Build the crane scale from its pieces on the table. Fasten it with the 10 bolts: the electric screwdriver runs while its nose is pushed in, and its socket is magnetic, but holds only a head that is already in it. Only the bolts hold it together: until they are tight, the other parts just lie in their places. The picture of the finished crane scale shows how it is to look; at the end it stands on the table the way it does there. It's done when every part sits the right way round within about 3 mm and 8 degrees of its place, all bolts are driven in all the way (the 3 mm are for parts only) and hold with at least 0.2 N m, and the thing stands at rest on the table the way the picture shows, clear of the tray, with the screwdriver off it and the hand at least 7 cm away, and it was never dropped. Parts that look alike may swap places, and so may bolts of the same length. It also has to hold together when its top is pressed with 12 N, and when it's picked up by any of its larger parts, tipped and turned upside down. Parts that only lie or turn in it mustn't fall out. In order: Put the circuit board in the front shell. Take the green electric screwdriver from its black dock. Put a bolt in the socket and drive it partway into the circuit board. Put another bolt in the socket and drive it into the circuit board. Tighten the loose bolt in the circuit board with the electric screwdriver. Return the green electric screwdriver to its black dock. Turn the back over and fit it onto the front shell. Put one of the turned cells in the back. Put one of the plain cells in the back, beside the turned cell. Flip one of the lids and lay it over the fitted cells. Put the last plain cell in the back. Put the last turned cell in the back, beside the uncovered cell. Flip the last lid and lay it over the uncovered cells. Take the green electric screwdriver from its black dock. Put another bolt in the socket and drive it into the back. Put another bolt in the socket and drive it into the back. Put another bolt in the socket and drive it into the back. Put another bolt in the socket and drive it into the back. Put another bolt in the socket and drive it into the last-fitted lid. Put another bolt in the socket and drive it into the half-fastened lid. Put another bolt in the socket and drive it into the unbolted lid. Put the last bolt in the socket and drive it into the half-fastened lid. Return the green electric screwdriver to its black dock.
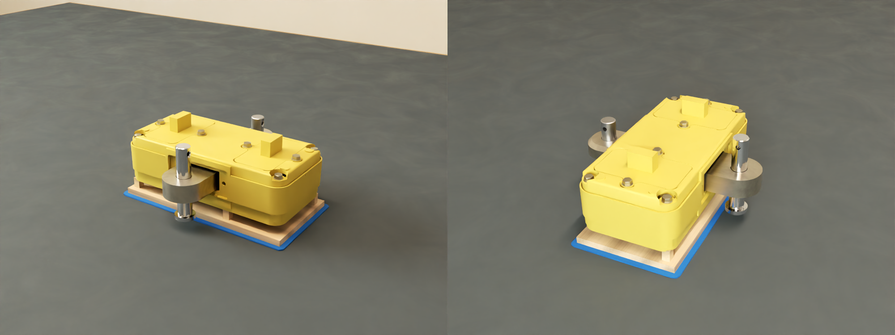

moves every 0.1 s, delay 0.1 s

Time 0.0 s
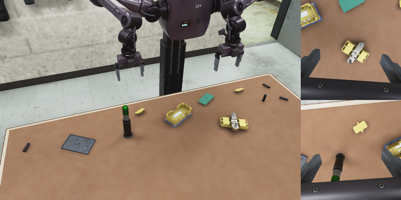C540 R471677501500600500595500531110e435595564 L592667507501600501595499531110e634591567

R500499502 L501499502
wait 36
R501500503500500499500
R501501503500501498500
R500503504500501497500
R501504505500501496500
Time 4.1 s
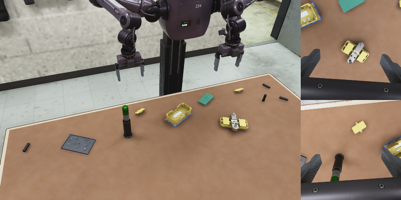C540 R472678502502600500595498530110e434596565 L592667507500600501595499531110e634591567

R503504505500501495500
R504505505500502494500
R506507506500501494500
R509508507500500493500
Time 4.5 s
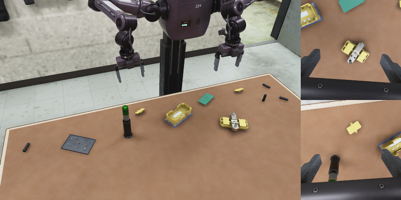C540 R473681503510599500595490528110e431602567 L592667507500600501595499531110e634591567

R512509507501500492500
R516510506501499491500e495520500
R521510506501498490500e495525498
R526509506501497490500e496528496
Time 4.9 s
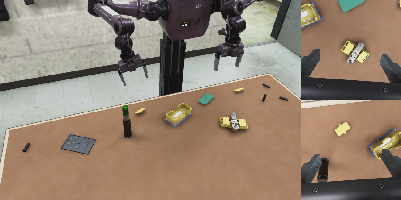C540 R479685505523597502593477529110e428609569 L592667507500600501595499531110e634591567

R530509506501495489500e498530493
R534508506500494489500
R539505505500493489500
R543503506500491490500e506534481
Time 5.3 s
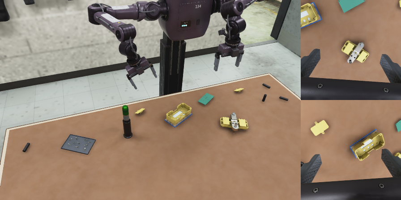C540 R493689507538592505586462536110e427620567 L592667507501600501595499531110e634591567

R545501506500490491500e509529479
R545499506500491492500e512521477
R546497508501490493500e514519475
R544495509500490495500e516513474
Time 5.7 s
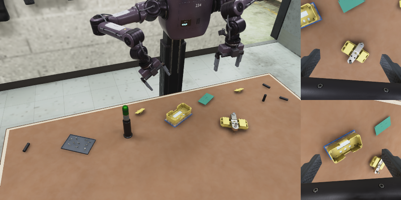C540 R512690509549586513574451547110e431631559 L592667507501600501595499531110e634590566

R542493509499490496500e517509473
R540492511499489497500e519503473
R537492512498488499500e521499472 L500500502
R534492511498488501500e522493472
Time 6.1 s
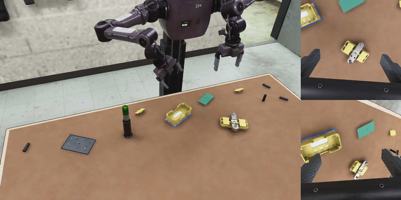C540 R530687513551584520562448559110e438635548 L592667507501600501595499531110e634591567

R531493511497489502500e523490473
R526492511496489504500e523486476
R521493511495489505500e523481478
R517494509495490506500e523480480 Le498503499
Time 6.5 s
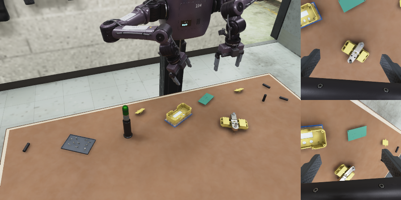C540 R543684517542587524553454571110e447630537 L592667507501600501595499531110e634590567

R513495507494491507500e522476483
R508496505494492508500e521475486
R505495502494493508500e520472489
R501497500493494509500e519473492
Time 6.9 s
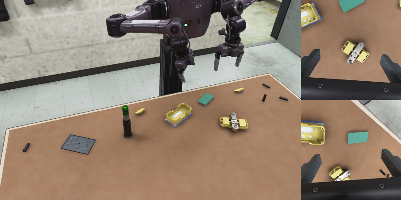C540 R547682519530593521547466581110e456620530 L592667507500600501595499531110e634591567

R498496499493495509500e518474494
R497495497493496508500e517474497
R495496496493497508500e516475499
R494496495494497508500e514477500
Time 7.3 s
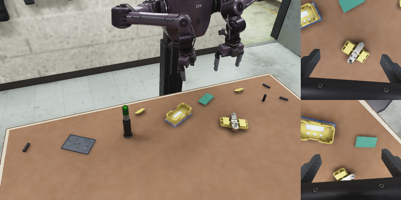C540 R546681518516598513545481588110e463608527 L592667507501600501595499531110e634591567

R493495495494498507500e513479501
R493495495494499506500e511481502
R493496495495499506500
R494496495496499505500e509487502
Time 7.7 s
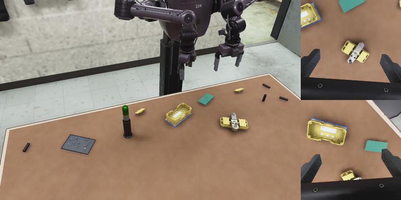C540 R543679515506600504544494590110e468598528 L592667507500600501595499531110e634591567

R495496496497500504500
R497497498e506492502
R498498500499500501500
R499498501499500501500
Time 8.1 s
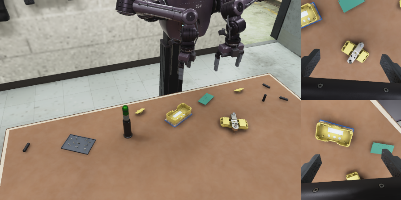C540 R541678513501600501544499590110e470594530 L592667507500600501595499531110e634591567

hold
R501500501
hold
hold
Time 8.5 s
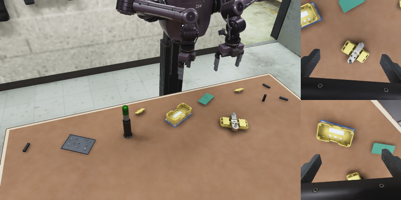C540 R541678513500600500544500590110e471593530 L592667507500600501595499531110e634591567

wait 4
R502500502 L503500502
R505504504500501500500e506498498 L507502504499502500500e504498502
R511510507500502500500e513495497 L514506507499504500500e510495507
R519519510499503500500 L524511512499507501500e518493514
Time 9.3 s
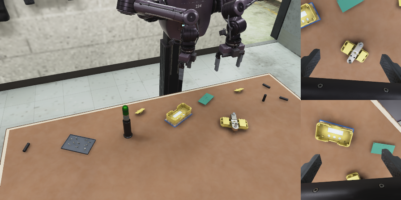C540 R542680514500600501545499590110e472593529 L593668507501600500596499529110e635590567

R525526514499504500500 L534515516498510501500e525494520
R529530517500505500500e532511486 L540519520498511500500
R531531517500506500500 L542521521498512500500
R531533517500506500500 L542521521498512501500
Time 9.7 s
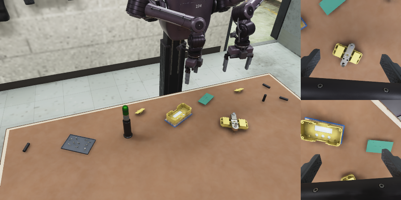C540 R553692519499600500550500586110e483595525 L608676515500600498599500514110e646588576

R531533518500505499500 L542520521498512500500
R530533518500505499500 L541520520498512500500
R529533518500506499500 L542519519498512500500
R529533517500506500500 L542519518498513500500
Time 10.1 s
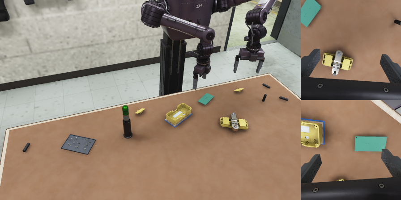C540 R567707527500600500558500582110e499604520 L627685523498600495600502495110e661593588

R528533516499505500500 L542519518498513500500
R527533515499505499500 L542519519498512500500
R521530512500504499500 L541520519498512500500e518521528
R509524506 L540520518498512500500
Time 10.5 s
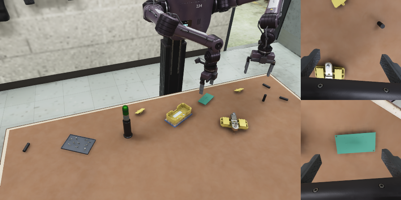C540 R580722534500600500564500577110e515615520 L646694531496600492597502476110e671600601

R501515501 L539521518498512500500e514527526
R498507499 L540521518498512499500
L540520518498512499500e509523523
L536517516498511500500
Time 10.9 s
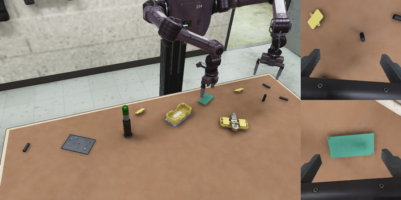C540 R581728534500600500565500576110e519621520 L664704538494599490591501458110e678611614

R499499501 L530514514498509500500
L519509510499506500500
L510505506499504499500
hold
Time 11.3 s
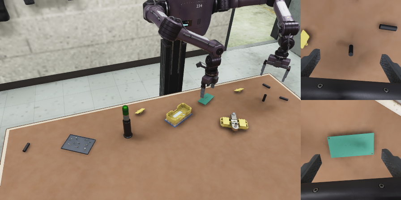C540 R581728534500600500565500576110e519620520 L676709544492599489585501447110e679617622

L499499501500500500500
hold
L499499501
hold
hold
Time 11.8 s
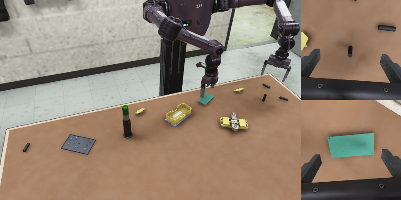C540 R581728534500600500565500576110e519620520 L677710544492599488585501447110e679617622

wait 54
R499500501
R499505501
R499512501
R500518501499500499500
R501522500
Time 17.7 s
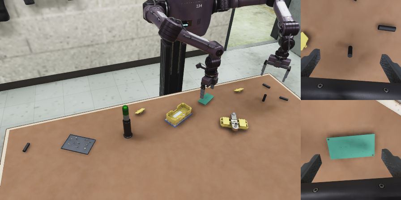C540 R581730534500600500565500576110e519622520 L677710544492599488585501447110e679617622

R500520501
R500513501
R499506501
hold
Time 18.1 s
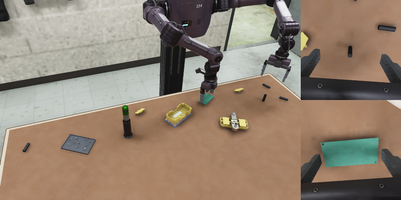C540 R582739534501600499565500576110e521628521 L677710544492599488585501447110e679617622

R498500500
hold
hold
hold
hold
R499499501
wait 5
R499500501
R499502501
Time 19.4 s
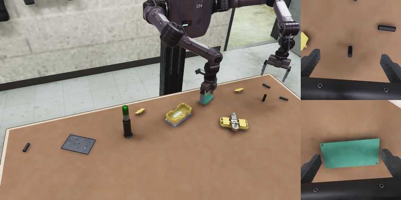C540 R582739534501600499565500576110e521628521 L677710544492599488585501447110e679617622

R498504501
R498505500
R498505500
hold
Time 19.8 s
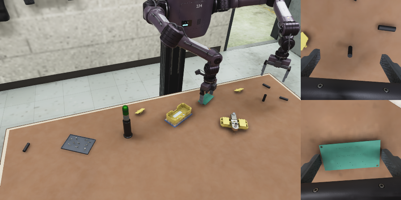C540 R582741534501600499565500576110e521629521 L677710544492599488585501447110e679617622

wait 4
R499500501500500500460
R499500501500500500460
R499499501500500500460
R499499500
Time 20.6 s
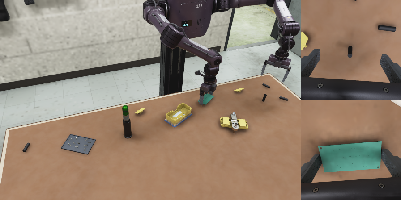C540 R581742534500600499565500576110e522630521 L677710544492599488585501447110e679617622

hold
R499499501500500499460
R499499501500500500490
R499500500500500500490
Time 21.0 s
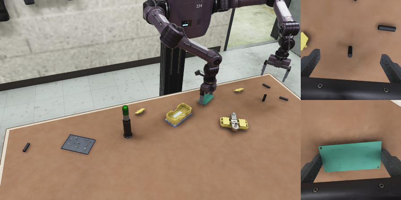C540 R581742534501600499565500576105e521630521 L677710544492599488585501447110e679617622

R499500501500500500490
hold
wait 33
R499496500
R499490500
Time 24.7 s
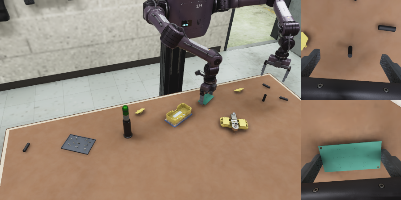C540 R581742534500600499565500576105e522630521 L677710544492599488585501447110e679617622

R497480499
R493470497
R488464493
R482462487499500499500e475474495
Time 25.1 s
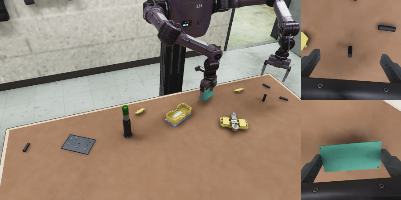C540 R580732533501600499565500576105e518625520 L677710544492599488585501447110e679617622

R475468480498501498500 Le500503497
R467480475497502496500
R462491471496502495500e452490499
R460497469494503494500
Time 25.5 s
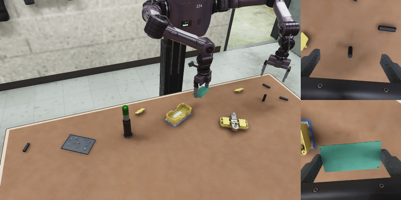C540 R568720523505600496566500575105e502616518 L677710544492599488585501447110e680618623

R459499468494503494500
R460499468494503494500e450499509
R461499467494503494500
R461500467493503494500e448511517
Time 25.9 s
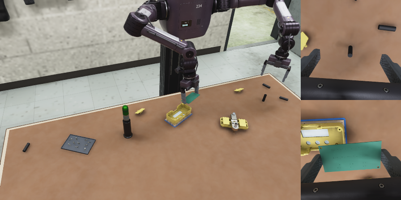C540 R551720509514598486569500572105e479614520 L676710544492599488585501447110e680618623

R464503472494503494500
R470508479496502495500
R481511486497502497500
R492514494498501499500
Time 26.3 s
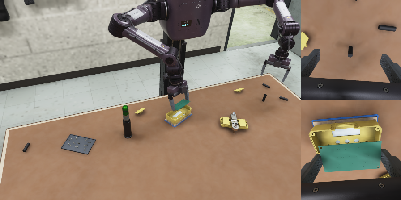C540 R537722497521595479572500569105e460619528 L676710544492599488585501447110e680618623

R499512499
R500505501e502507498
hold
hold
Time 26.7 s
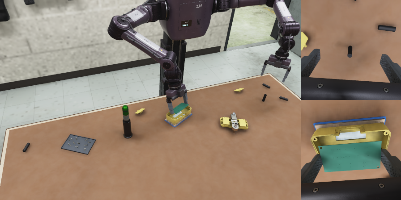C540 R536726496521595477572500569105e458622528 L677710544492599488585501447110e680618623

hold
hold
hold
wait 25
R499501500
